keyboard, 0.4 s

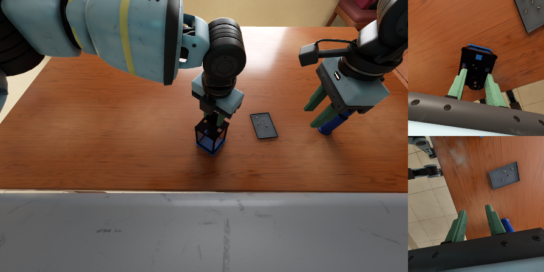R 250 294 226, -1 100 0, 0 0 100, 36. L 27 369 274, -2 100 9, 79 7 -60, 35. Base. Head 0 60. Camera 1286, 0 87 50, 100 0 0

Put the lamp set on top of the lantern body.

L> f2 w2 k2 x13
